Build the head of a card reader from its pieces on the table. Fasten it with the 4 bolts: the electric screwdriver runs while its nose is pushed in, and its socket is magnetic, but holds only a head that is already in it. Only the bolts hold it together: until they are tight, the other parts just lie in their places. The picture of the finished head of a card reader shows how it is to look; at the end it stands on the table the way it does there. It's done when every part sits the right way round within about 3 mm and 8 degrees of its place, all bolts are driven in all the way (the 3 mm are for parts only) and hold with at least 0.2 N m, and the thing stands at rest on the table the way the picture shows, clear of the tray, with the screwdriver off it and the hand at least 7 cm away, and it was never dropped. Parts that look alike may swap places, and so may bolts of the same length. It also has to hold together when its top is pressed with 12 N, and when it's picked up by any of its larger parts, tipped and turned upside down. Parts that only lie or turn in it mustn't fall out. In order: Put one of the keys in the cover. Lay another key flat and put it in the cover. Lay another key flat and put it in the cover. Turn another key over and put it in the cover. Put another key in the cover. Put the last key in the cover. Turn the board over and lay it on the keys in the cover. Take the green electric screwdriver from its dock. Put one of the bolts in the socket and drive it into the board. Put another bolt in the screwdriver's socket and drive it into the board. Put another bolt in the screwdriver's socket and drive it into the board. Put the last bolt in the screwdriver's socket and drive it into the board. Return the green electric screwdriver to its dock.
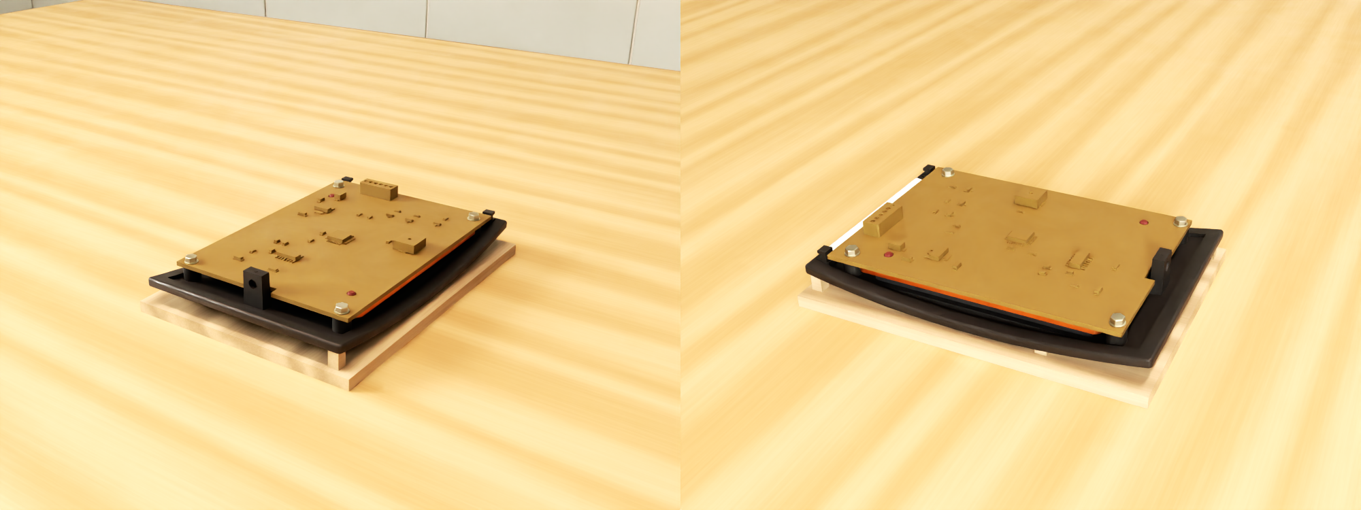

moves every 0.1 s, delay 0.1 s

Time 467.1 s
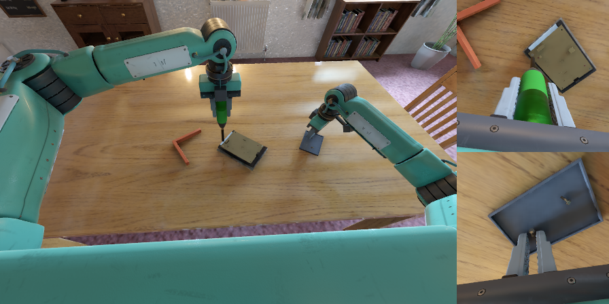C553 R584639376493599508425500434011e632596290 L491593358501600500600499507035e403547327 E497554

hold
hold
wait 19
R500497499
R500493499
R499487498501498499500
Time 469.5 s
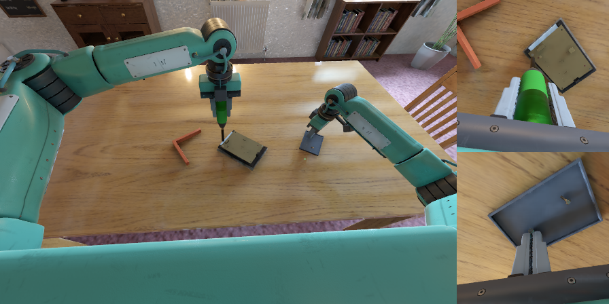C553 R584639375493599508425500434002e632595290 L491593358501600500600499507035e403547327 E497554

R497482498500495499500
R494481497500488500500
R492482495500479500500
R490486492500470499500
R488489491499462499500
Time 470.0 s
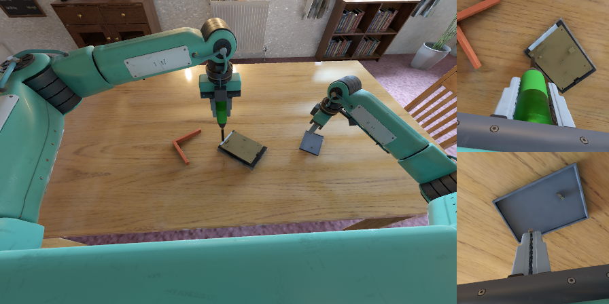C553 R582631374492599507442501419002e633592292 L491593358501600500600499507035e403547327 E497554

R485493490499457499500
R485494491500455498500
R485496490501455495500
R485497491501456493500
R485498491503456492500
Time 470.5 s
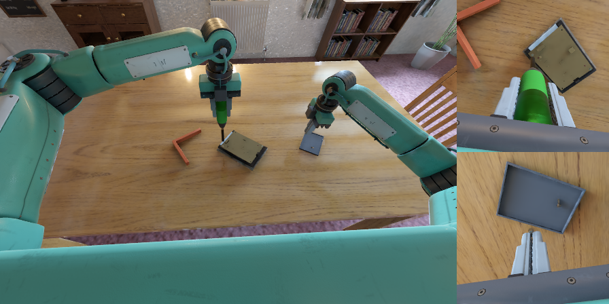C553 R575628369495600501517501401002e631589296 L491593358501600500600499507035e403547327 E497554

R485498493505456491500
R486498493507457490500
R486497493508458491500
R486498493510457493500 L502495498500499500500
R486498493511457495500 L505491498500498500500
